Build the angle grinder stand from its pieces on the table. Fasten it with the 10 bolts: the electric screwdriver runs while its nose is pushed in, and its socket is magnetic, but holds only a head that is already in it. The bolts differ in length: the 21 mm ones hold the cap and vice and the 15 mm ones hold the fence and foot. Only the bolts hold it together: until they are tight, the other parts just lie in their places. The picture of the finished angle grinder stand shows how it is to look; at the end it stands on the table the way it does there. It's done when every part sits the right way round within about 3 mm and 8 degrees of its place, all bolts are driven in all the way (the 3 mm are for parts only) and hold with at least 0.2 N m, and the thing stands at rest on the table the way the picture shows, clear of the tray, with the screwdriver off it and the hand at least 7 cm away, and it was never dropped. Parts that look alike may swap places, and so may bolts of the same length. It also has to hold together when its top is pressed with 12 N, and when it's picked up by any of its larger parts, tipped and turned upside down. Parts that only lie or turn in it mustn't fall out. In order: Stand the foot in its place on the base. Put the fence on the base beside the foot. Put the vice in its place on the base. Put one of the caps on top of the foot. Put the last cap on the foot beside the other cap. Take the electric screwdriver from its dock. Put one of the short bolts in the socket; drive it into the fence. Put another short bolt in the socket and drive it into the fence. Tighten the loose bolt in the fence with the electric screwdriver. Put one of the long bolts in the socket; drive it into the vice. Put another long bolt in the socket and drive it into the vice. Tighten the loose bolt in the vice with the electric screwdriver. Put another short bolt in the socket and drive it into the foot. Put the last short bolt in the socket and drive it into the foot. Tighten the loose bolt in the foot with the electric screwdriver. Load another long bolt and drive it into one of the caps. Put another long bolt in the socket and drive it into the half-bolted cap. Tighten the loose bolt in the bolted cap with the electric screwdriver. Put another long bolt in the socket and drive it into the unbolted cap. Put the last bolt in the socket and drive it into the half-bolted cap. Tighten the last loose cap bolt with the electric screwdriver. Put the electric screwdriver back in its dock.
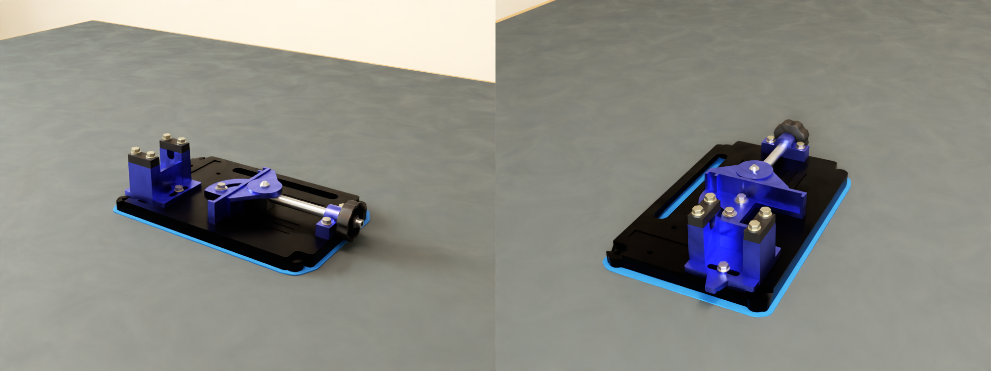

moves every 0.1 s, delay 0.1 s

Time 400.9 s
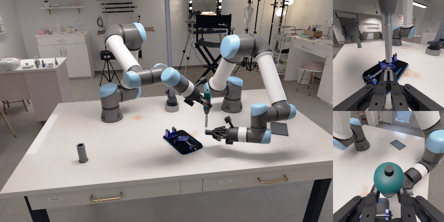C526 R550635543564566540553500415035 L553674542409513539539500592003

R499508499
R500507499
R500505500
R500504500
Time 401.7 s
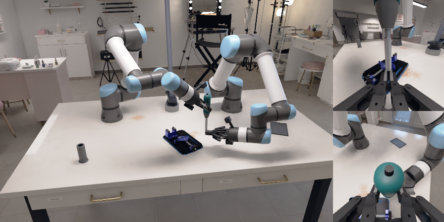C526 R550639543564566540553500415035 L553675542409514539539500592003

R500505500
hold
hold
R500501500
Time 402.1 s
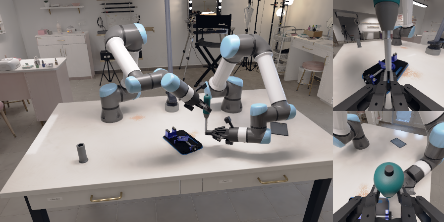C526 R550640543564566540553500415035 L553675542409514539539500592004

R500499500 L500498500
R500499500
R500498500
hold
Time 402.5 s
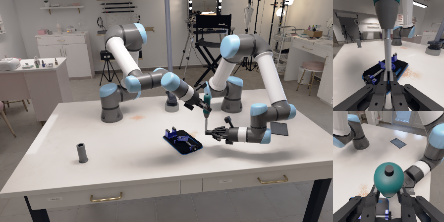C526 R550639543564566540553500415035 L553674542409513539539500592003

hold
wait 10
L500500500500500500514
L500500500500500500508
hold
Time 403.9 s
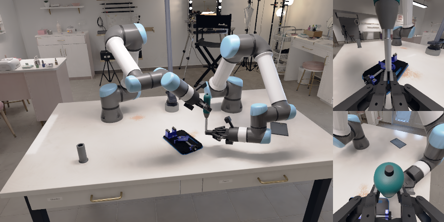C526 R550639543564566540553500415035 L553674542409513539539500592019

hold
hold
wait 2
L501500500
L503500499
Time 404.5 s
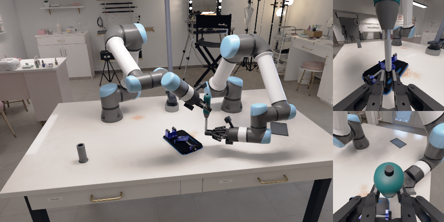C526 R550639543564566540553500415035 L553674542409513539539500592014

L507498497
L510497495500500500496
R494499503 L516496496499500499500
R485499507 L522495498499500497500
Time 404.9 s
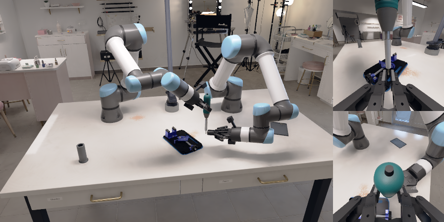C526 R550639543564566540553500415035 L556674541409514539539500592010

R474499512 L528495503498499494500
R465501517 L534497509496499491500
R462501519 L539501516495499488500
R462501519 L543504521495499486500
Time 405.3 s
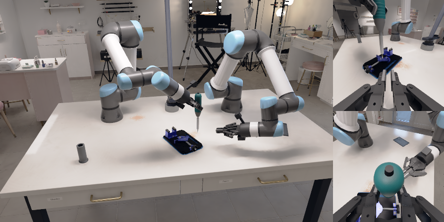C526 R537639548565565539552499415035 L570672544410524537538500593010

R461500520 L545505523494499485500
R460499520 L546506522494500484500
R459499520 L547506521494500483500
R460499520 L546506520494499484500
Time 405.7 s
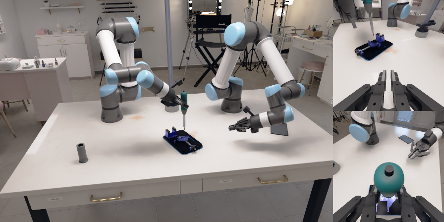C526 R520640556565565539552499415035 L589675554417545532535498593010

R461499520 L546506520494499484500
R462501520 L546507521494500484500
R467504517 L546507521494500483500
R475507514 L547506521495500483500
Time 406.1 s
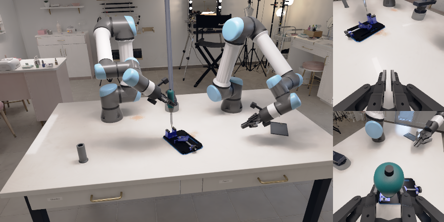C526 R503640564565566539552499415035 L609677564429565526533498594010

R486509508 L546505520495499484500
R495508503 L547505520494499484500
R499505500 L547505520494500484500
L547504520495500484500
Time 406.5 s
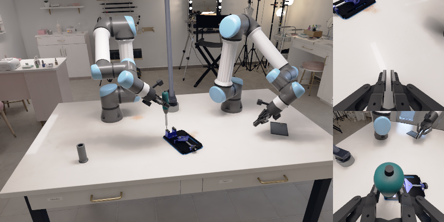C526 R498644566564566540553500415035 L629680573445581519530498595010

L547504520495499484500
L548505519494499484500
L548506519495500484500
L547506519495499483500
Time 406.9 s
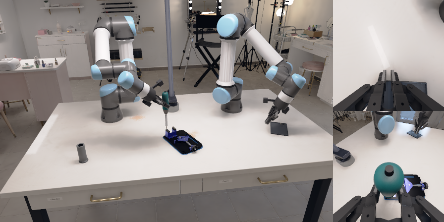C526 R498644566564566540553500415035 L652682584467594511528499596010

L546506520494499483500
L546506521495499484500
L544507521495499485500
L539509518496500486500
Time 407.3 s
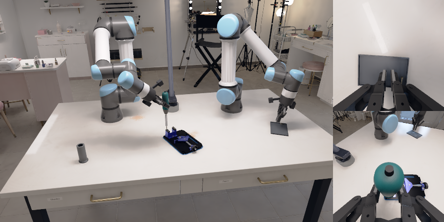C526 R498644566564566540553500415035 L671685594488599503525500597010

L529510513497500489500
L520511508498500492500
L511510504
L504507501500500498500
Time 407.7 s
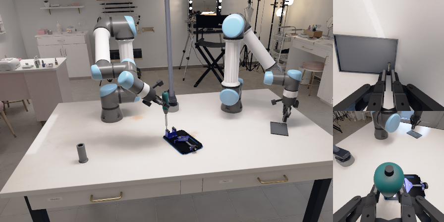C526 R498644566564566540553500415035 L680689598499600500525500597010

L501504500
hold
hold
hold
hold
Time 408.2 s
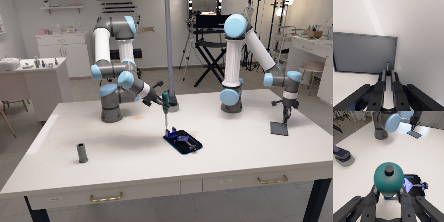C526 R498644566564566540553500415035 L681690598500600500525500597010

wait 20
R501500501
R501501501
hold
R500502500
R500502500
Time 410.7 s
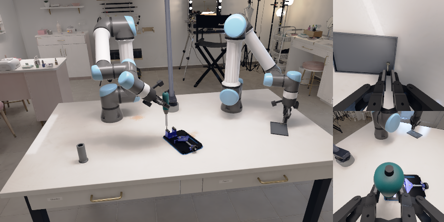C526 R498645567564566540553500415035 L681690598500600500525500597010

R500502500
R499502500
R499503501
R499502501
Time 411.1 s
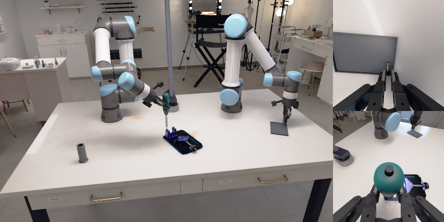C526 R498646567564566540553500415035 L681690598500600500525500597010

R500502500
R499502499
R499503500
R500502500
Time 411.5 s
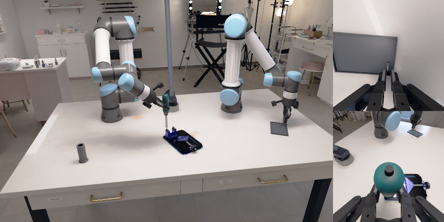C526 R498647567564566540553500415035 L681690598500600500525500597010

R500502500
R500502500
R500502500
R500499500
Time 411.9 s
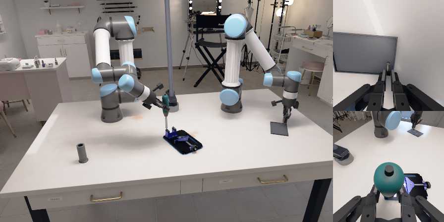C526 R498648567564566540553500415035 L681690598500600500525500597010

hold
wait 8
R500499499
hold
R499500499
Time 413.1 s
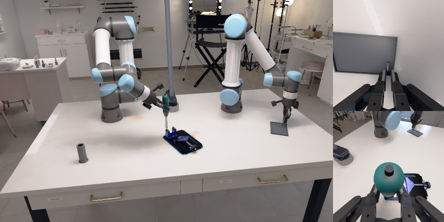C526 R498648567564566540553500415035 L681690598500600500525500597010

R499501499
R500501499
R500502499
R500502500
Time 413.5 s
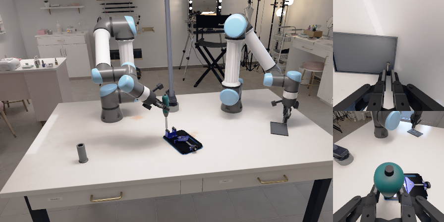C526 R498649566564565540553501415035 L681690598500600500525500597010

R500499500
hold
hold
hold
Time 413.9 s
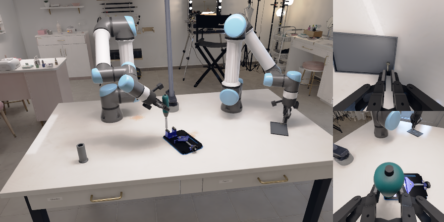C526 R498649566564566540553500415035 L681690598500600500525500597010

hold
hold
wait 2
R500501500
R500502500
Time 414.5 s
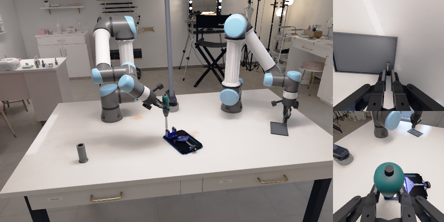C526 R498649566564566540553500415035 L681690598500600500525500597010

R500503500
R500503500
hold
R500503500
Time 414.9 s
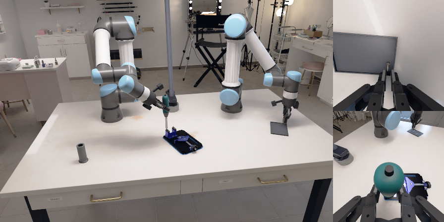C526 R498649566564566540553501415035 L681690598500600500525500597010

hold
hold
R500503500
hold
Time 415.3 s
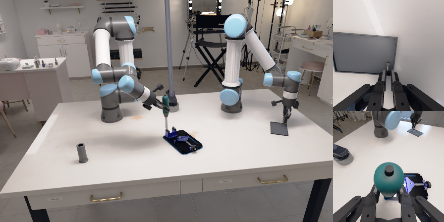C526 R498649566564566540553501415035 L681690598500600500525500597010

hold
R500503500
hold
hold
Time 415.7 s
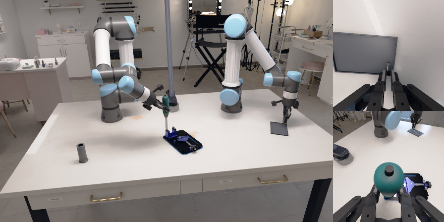C526 R498650566564565540553501415035 L681690598500600500525500597010

hold
hold
hold
hold
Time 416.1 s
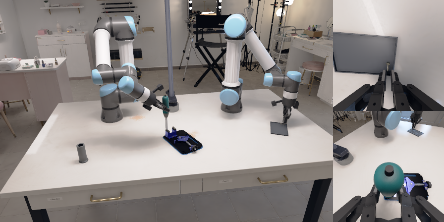C526 R498650566564565540553501415035 L681690598500600500525500597010

hold
hold
hold
hold
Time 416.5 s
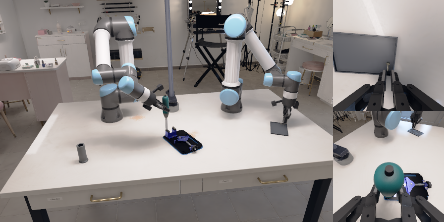C526 R498650566564565540553501415035 L681690598500600500525500597010

hold
hold
hold
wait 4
L500500500500500500503
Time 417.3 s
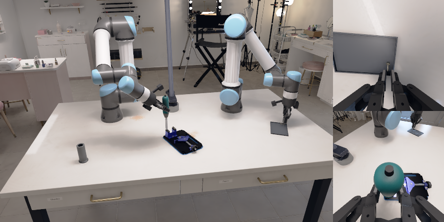C526 R498650566564565540553501415035 L681690598500600500525500597010

L499500500501500500503
L499501500503499499495
L498502500505499498500
L497503500506499498500
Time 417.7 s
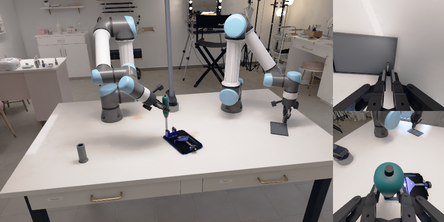C526 R498650566564565540553501415035 L680690598501600504524496597008

L496503500505499498500
L497504501504499499500
L498504500
L500504500
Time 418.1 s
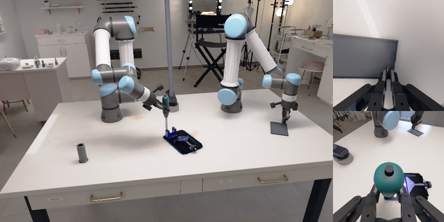C526 R498650566564565540553501415035 L679692598503599510523490597008

L500504500
L500504500
L500504500
R500499500500500500500 L500500500
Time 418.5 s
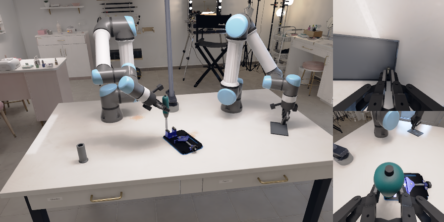C526 R498650566564565540553501415035 L679693598503599510523489597008

hold
hold
hold
hold
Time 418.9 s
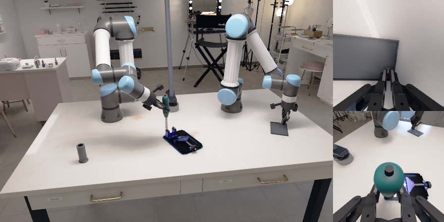C526 R498649566564565540553501415035 L679693598503599510523490597008

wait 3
L500501499499501501500
L499501499498502501500
L499502498497503501500
L499502498496504501500
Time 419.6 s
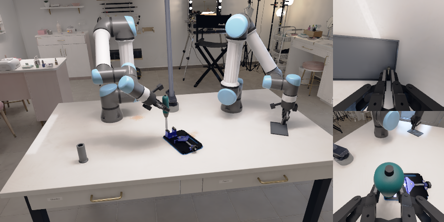C526 R498649566564565540553501415035 L679693598502600508526492596008

L499501498496504501500
L499501498496503502500
L499501498496503502500
L500501498497503501500
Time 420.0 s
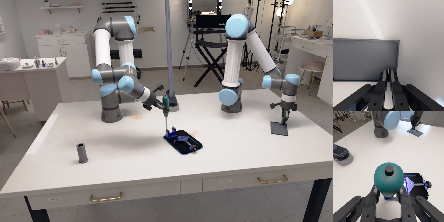C526 R498649566564565540553501415035 L678693597500600502531498595008

L500501499498502500500
hold
L500501500
hold
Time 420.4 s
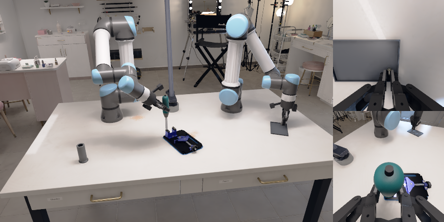C526 R498649566564565540553501415035 L678694597500600500532500595008

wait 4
L500501500500500500495
hold
hold
hold
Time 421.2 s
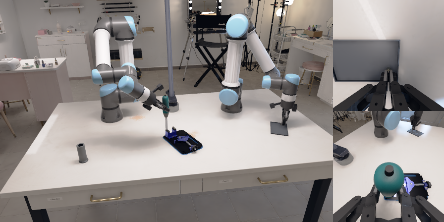C526 R498649566564565540553501415035 L678693597500600500532500595003

hold
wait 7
L500497500
L499493500
L495487498501500501500
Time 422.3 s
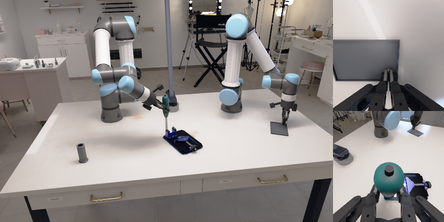C526 R498649566564565540553501415035 L678692597500600500532500595003

L489484495502500504500
L480484491503500507500
L470486487504501510500
L461490483505501513500
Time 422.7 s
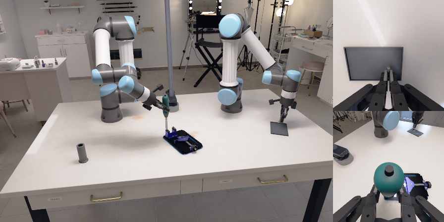C526 R498649566564565540553501415035 L670686592492600504533499594003

L455494481506500515500
L452496480506500516500
L452496480506501516500
L451496479506501517500
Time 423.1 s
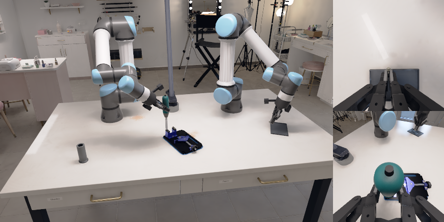C526 R498649566564565540553501415035 L650683583471595512534498594003

L452497480507500517500
R500499500 L452496480506500517500
R500497500 L452495480506500516500
R502490499 L451495480506500516500
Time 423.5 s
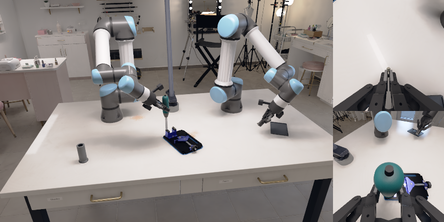C526 R498649567564566540553501415035 L632682575453586520535498594003

R504482497 L450496480506500517500
R512479493 L452496480506500517500
R521479488 L454496480506500516500
R529482482 L454495479507500516500
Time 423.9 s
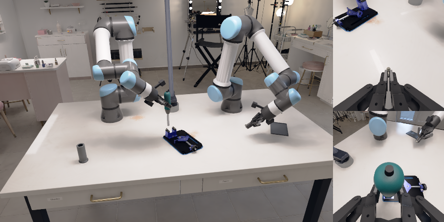C526 R502642565564566540553501415035 L612680566435571527537498593003

R536485477 L454494479507500517500
R540487475499500499500 L453495479506500517500
R541487475 L451496479506499516500
R541486474 L451496479507499516500
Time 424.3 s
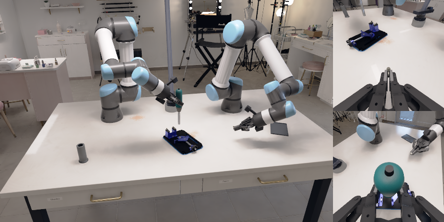C526 R520635554563566540553501415035 L589677555420550534539498592003

R541487475 L453496479507500517500
R540488475499501499500 L454495479506500517500
R538490476 L453494479506500516500
R533493481 L455495483506499514500
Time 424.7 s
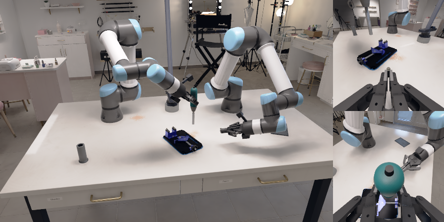C526 R538631544563567540553500415035 L569675545412528538540500592003

R527497486 L460497489506499512500
R520501493 L468499495504499509500
R514505500 L477501499502499506500
R510507503 L485502501
